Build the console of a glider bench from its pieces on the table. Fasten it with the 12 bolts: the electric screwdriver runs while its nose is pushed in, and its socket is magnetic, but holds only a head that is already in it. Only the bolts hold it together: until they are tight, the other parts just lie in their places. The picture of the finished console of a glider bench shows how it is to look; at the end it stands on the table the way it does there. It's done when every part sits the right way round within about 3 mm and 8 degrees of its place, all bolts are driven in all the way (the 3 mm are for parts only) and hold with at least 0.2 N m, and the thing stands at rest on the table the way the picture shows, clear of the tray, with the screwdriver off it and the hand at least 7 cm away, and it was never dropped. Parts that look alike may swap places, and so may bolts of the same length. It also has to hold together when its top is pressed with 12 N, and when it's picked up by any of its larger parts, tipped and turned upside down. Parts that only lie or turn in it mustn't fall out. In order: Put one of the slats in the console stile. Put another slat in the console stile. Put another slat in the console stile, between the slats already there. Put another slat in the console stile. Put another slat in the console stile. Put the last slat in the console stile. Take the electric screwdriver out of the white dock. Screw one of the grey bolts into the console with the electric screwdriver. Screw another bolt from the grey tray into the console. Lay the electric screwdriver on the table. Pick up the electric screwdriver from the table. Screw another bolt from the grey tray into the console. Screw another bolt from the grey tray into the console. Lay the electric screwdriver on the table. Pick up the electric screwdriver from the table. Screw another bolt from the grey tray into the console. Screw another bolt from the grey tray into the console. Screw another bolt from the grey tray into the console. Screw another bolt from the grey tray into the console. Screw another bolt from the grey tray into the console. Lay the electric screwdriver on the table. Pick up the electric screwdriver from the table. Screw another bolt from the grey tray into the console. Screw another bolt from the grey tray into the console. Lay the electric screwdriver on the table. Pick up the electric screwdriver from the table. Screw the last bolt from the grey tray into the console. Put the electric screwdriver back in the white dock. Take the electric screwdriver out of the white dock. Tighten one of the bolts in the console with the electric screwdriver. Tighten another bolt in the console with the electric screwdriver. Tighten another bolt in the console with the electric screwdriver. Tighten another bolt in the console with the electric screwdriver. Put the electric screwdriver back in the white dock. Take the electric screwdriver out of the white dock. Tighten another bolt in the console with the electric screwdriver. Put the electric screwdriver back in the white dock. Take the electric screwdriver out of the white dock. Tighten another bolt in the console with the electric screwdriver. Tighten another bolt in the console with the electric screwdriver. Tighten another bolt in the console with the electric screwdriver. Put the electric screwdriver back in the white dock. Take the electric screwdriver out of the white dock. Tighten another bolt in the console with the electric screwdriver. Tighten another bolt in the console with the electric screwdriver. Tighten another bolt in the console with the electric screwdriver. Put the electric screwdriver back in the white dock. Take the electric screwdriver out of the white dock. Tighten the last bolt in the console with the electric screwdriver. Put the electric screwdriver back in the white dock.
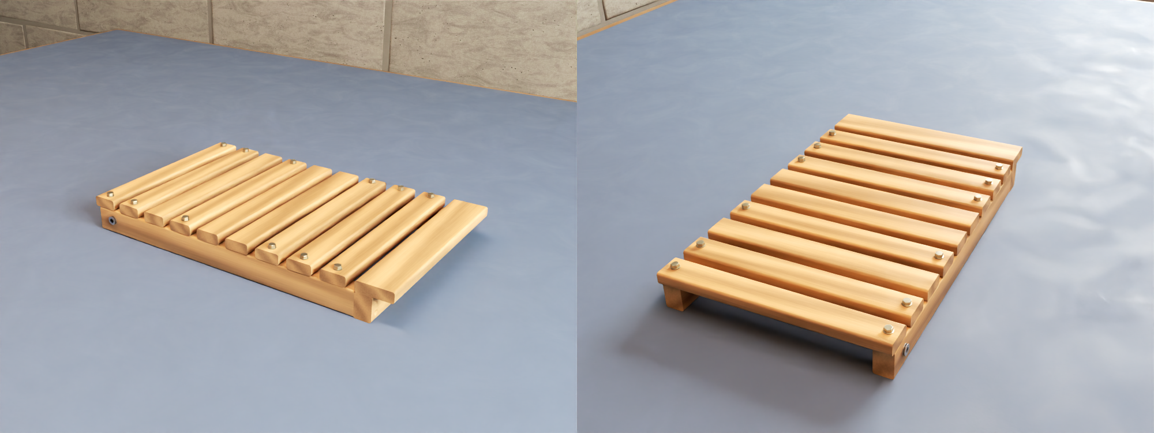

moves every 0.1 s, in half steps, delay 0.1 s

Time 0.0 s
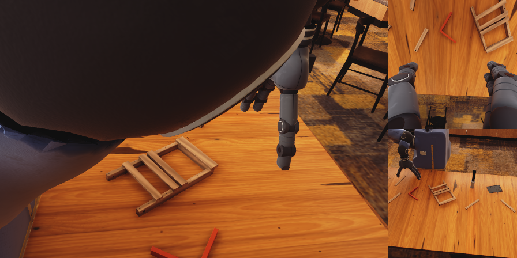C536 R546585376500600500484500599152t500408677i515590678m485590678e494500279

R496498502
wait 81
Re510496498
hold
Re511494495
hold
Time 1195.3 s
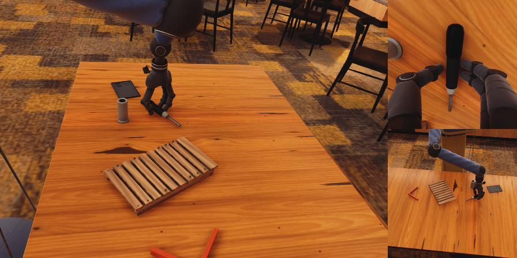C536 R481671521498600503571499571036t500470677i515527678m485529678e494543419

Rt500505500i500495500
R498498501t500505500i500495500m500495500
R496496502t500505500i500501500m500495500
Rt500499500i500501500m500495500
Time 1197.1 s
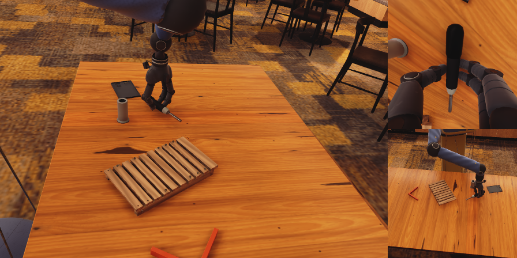C536 R481665521498600503571499571023t500478676i515523678m485523678e496540418

R498470501
R498480501498500501500
Re501492508
hold
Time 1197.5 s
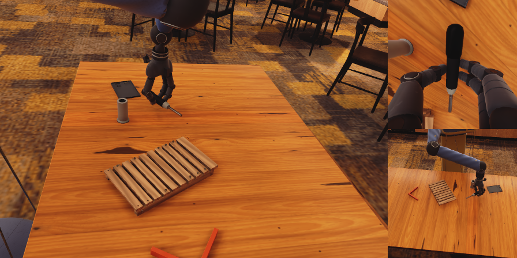C536 R481660521498600503571500571023t500478676i515523678m485523678e497537418

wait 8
Rm500482493
hold
hold
hold
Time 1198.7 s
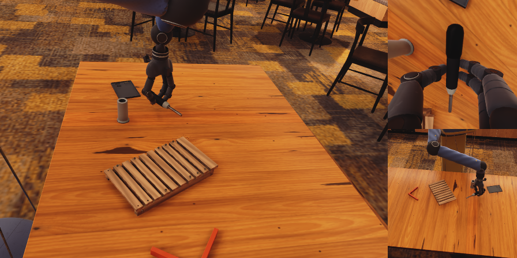C536 R481660521497600502571500571023t500477676i515523678m485523678e497537419

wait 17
Rt500521492
R497494499
R496478500
R494456502t500522491
R479432507501494502500
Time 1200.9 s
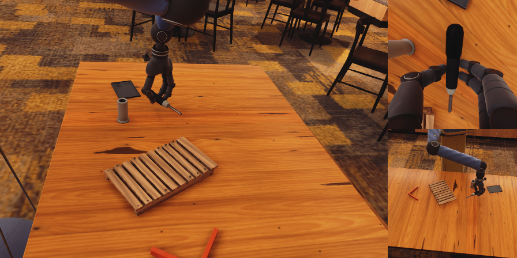C536 R481656521497600502571500571023t500477676i515523678m485523678e497535418

R462416512502484506500e514434512
R436428518504474509500e509430522
R415452525505468513500
R404472530506464515500
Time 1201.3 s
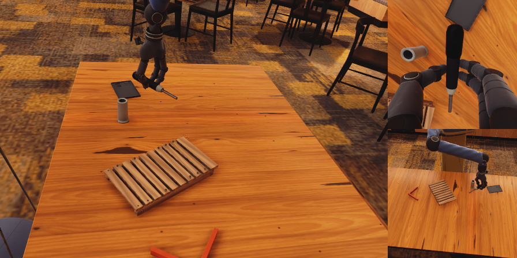C536 R471642524492600504560501580023t500477676i515523678m485523678e499525420

R404476530508462514500e493502525
R404476530510462513500
R408478528510464513500
R410480528510466513500
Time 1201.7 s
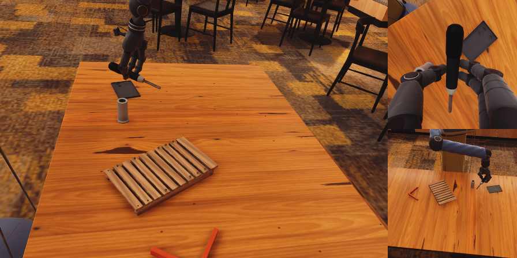C536 R450638530481598507535500594023t500477676i515523678m485523678e498524425

R411482527512466512500e492510521
R415482525514468512500
R418484526514470512500
R419486524514470512500e490512522
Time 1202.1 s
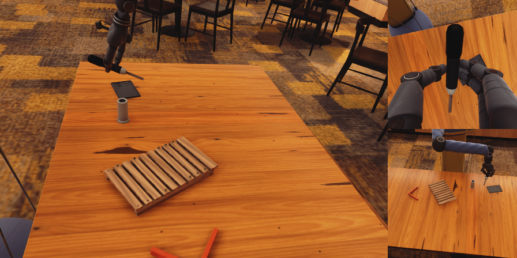C536 R429634537469595510508492599023t500477676i515523678m485523678e495527432

R421486523514470512500
R422486522515472511500
R423490524515472509500
R425500523515474509500
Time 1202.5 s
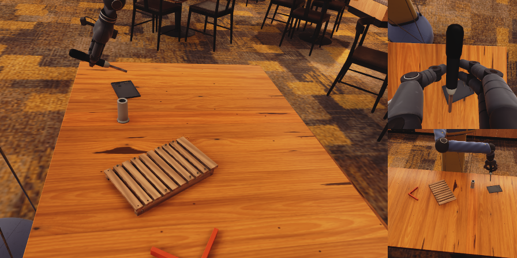C536 R412632542460591512486481597023t500477676i515523678m485523678e492530437

R428512524515476509500e483526522
R442540516514480507500
R459568511510486504500
R473586507508490503500
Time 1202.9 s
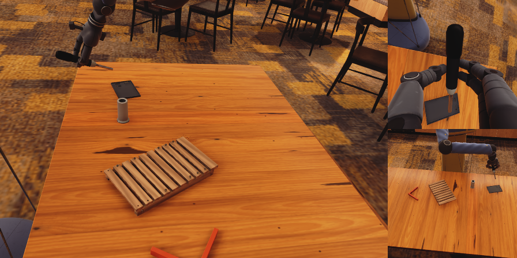C536 R399641546454587514473471592023t500477676i515523678m485523677e488539442

R481584506505494502500e479552507
R493564505503498501500
R502540506
R503518503
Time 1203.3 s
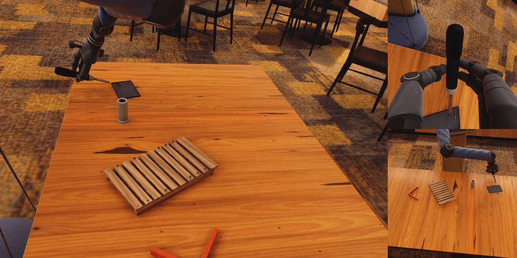C536 R397655547452586514470468590023t500477676i515523678m485523677e485546443

hold
R500498500
hold
hold
hold
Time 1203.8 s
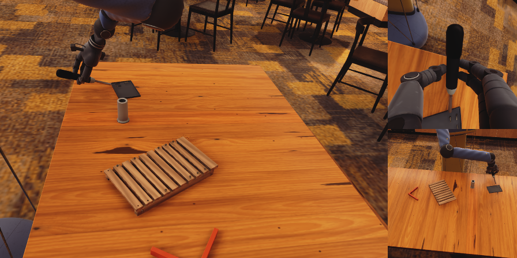C536 R398657547452586515471468590023t500477676i515523678m485523677e484548443

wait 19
R499498503
R509500511
R519502518499500503500
R523506518
R518508512500500500500
